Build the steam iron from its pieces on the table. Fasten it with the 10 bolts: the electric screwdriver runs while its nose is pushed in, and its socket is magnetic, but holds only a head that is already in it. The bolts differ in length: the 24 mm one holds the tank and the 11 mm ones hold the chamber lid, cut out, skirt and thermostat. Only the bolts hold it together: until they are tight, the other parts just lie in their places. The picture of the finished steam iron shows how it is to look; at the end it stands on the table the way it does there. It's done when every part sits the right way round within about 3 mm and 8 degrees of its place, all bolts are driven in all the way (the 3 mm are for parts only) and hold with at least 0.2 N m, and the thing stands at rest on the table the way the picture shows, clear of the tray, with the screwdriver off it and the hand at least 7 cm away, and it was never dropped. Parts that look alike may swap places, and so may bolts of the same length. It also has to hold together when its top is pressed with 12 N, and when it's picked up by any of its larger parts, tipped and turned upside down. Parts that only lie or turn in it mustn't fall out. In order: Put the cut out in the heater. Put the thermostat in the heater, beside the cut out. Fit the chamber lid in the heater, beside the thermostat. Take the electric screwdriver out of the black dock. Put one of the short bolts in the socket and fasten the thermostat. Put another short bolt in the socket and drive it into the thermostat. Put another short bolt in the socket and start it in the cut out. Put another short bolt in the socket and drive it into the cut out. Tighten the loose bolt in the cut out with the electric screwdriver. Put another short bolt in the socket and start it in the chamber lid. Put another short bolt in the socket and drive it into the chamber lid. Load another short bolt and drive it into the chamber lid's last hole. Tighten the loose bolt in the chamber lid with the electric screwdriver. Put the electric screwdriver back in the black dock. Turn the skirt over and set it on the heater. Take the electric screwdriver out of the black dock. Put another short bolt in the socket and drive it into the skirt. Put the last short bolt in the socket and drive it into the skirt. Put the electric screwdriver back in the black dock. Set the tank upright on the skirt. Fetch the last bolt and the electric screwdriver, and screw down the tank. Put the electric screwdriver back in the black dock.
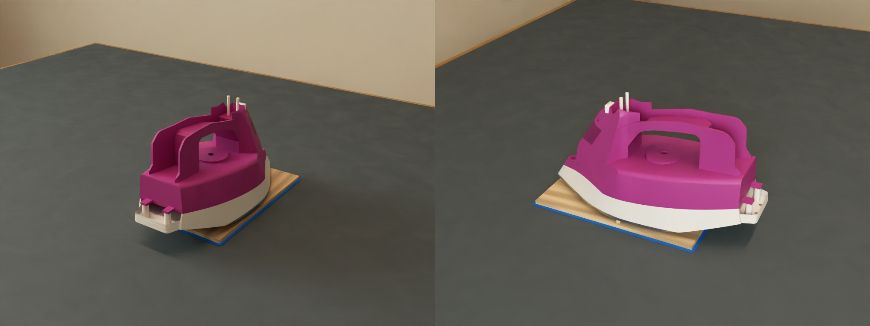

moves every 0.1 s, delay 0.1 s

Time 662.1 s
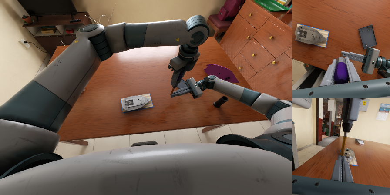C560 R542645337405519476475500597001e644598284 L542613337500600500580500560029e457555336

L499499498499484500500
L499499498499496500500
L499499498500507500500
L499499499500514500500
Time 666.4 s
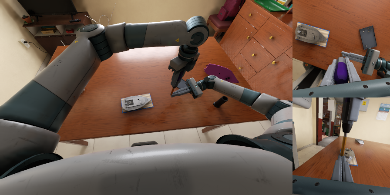C560 R542645337405519476475500597001e644598284 L542614337500600500581500559029e457555336

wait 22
R499499499500500500514
R499499499500500500509
hold
hold
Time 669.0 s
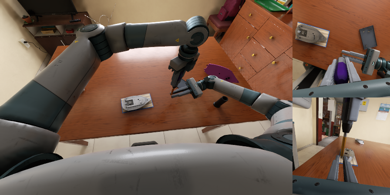C560 R542645337405519476475500597009e644598284 L542614337500600500581500559029e457555336

L499497499
R505501501500500499500 L499492499
R514503503499500497500 L498484499
R525507509496499487500 L489476498500501500500e492479502
R533510514492498474500 L476472497500503500500e478469504
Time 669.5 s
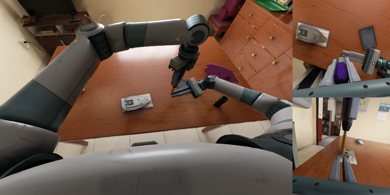C560 R543645337405519476475500597009e644598284 L542612337500600500581500559029e457554336

R535512519489498462500 L459477495500506500500
R532512520488500455500 L446488494500508500500
R529511519489502451500 L439499493500510500500
R528509518491504450500 L437507493499512500500
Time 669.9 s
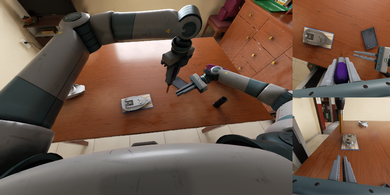C560 R554651343418548470477520595009e645588291 L531607336500600500584500554029e446548337

R527508518494507449500 L437512492499514500500
R527507518497509449500 L438516493499515500500
R527506519500511449500 L439520493500515501500
R527505520502512450500 L440523494500514501500
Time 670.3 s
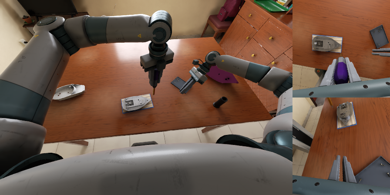C560 R564654349454583468500536593009e642578302 L510610334501600500591499541029e425551336

R529506523505512450500 L442526494500513501500
R530507526508513451500 L445529494500511500500
R528512526510512455500 L455531495500508500500
R523517523510510462500 L466532495500506500500
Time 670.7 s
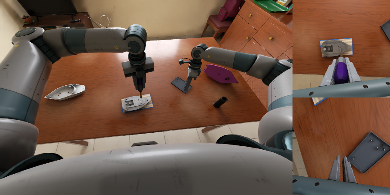C560 R574657356503597474531524592009e632574316 L491619333500600501596499526029e406557331

R516521515508507473500 L480528497
R508521507505503485500 L491522498
R503517501502501493500 L497515499
R500511498 L499508498
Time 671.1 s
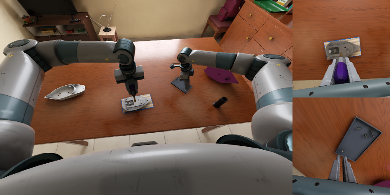C560 R581663363535592481545501589009e621576324 L483629332501600501598499521029e398563327

R499505498 L499503498
hold
hold
L500499499
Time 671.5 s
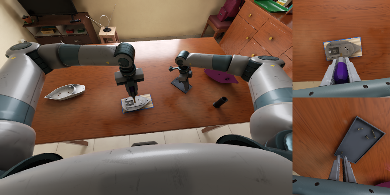C560 R581666363537591481545500589009e620578325 L482632332500600501598500521029e398565326

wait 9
L499498499
hold
hold
hold
hold
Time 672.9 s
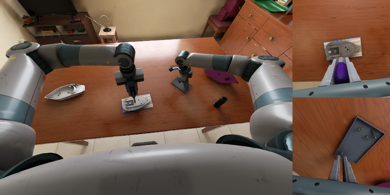C560 R581666363536591482545500589009e620578325 L482632332500600501598500521029e398565326

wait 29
L500501498
L501504498
L501505497
L501504498
hold
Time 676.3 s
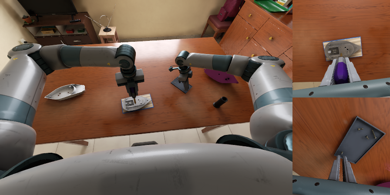C560 R581666363536591482545500589009e620578325 L483634332500600501598500521029e398566326

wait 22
L499499498
L499500499
L499501499
L499501499
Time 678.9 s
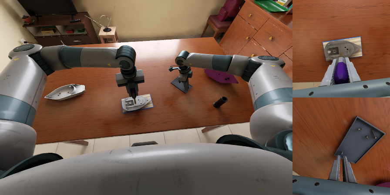C560 R581666363536591482545500589009e620578325 L483634332500600501598500521029e398566326

L499501499
hold
hold
hold
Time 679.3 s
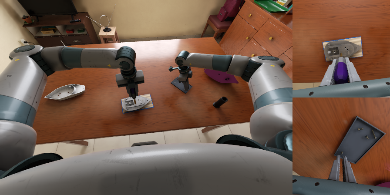C560 R581666363536591482545500589009e620578325 L483635332500600501598500521029e398567326

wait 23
L500499499
L499500499
L499501499
L499502499
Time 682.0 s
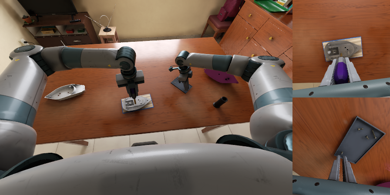C560 R581666363536591482545500589009e620578325 L483636332500600501598500521029e398567326

hold
L499501499
hold
hold
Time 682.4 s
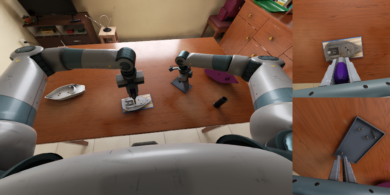C560 R581666363536591482545500589009e620578325 L483636332500600501598500521029e398568326

hold
hold
hold
hold
